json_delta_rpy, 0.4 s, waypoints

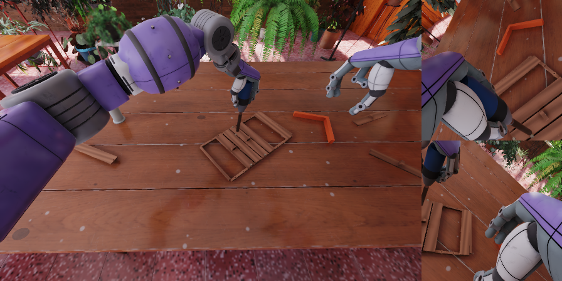R 485 -300 253, 0 0 -100, 98 21 0, 48, tips 15 15 124, 24 78 125, 6 78 125, -10 40 66. L 600 -101 165, 2 2 -100, -50 87 1, 27, tips 16 -26 124, 22 -69 125, 4 -67 124, -12 -64 122. Base. Head -1 50. Camera 183 -1 477, 64 -1 -77, -1 -100 0

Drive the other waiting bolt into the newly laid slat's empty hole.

{"right": {"position": {"x": -0.2, "y": 0.1, "z": 0.0}, "grip": 0.48, "thumb": {"thumb_x": 0.0, "thumb_y": 0.4, "thumb_z": 0.0}, "index": {"index_x": 0.0, "index_y": 0.2, "index_z": 0.0}, "ring": {"ring_x": 0.0, "ring_y": -0.2, "ring_z": -0.2}}, "left": {"position": {"x": 5.2, "y": 0.8, "z": 0.9}, "rotation": {"roll": 0.0, "pitch": -0.3, "yaw": 0.0}, "grip": 0.12, "thumb": {"thumb_x": 3.3, "thumb_y": -28.4, "thumb_z": -10.0}, "index": {"index_x": -2.1, "index_y": 19.6, "index_z": -5.8}, "middle": {"middle_x": -0.2, "middle_y": 6.7, "middle_z": -3.0}, "ring": {"ring_x": 0.0, "ring_y": -0.4, "ring_z": 0.0}}, "base": {"forward": -0.1, "left": 0.1, "turn_left": 0.0}, "head": {"pan": -0.1, "tilt": 0.0}}
